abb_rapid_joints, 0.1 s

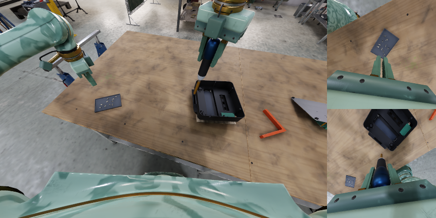R joints 120 30 -89 98 150 -122 -31, 480 -119 326, 0 0 -100, -61 -79 0, 35. L joints 88 59 -74 98 125 -119 28, 511 338 180, 0 0 -100, 77 63 0, 7. Torso joints 271. Base. Head 3 58. Camera 164 3 531, 53 2 -85, 5 -100 0
T_ROB_R: MoveAbsJ [119.8,30.4,-88.9,98.0,150.2,-121.8,-31.0], vmax, fine, tool0;
T_ROB_R: g_MoveTo 34.6;
T_ROB_L: MoveAbsJ [88.4,58.5,-74.0,98.3,125.1,-119.2,28.5], vmax, fine, tool0;
T_ROB_L: g_MoveTo 7.0;
Set_torso [270.6];
Set_base [0.0,0.0,0.0];
Set_head [2.6,57.9];

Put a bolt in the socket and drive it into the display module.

T_ROB_R: MoveAbsJ [119.8,30.4,-88.8,98.2,150.0,-121.7,-31.0], vmax, fine, tool0;
T_ROB_R: g_MoveTo 25.3;
T_ROB_L: MoveAbsJ [88.8,58.8,-77.0,97.1,122.8,-115.1,46.6], vmax, fine, tool0;
T_ROB_L: g_MoveTo 8.5;
Set_base [0.0,0.2,0.0];
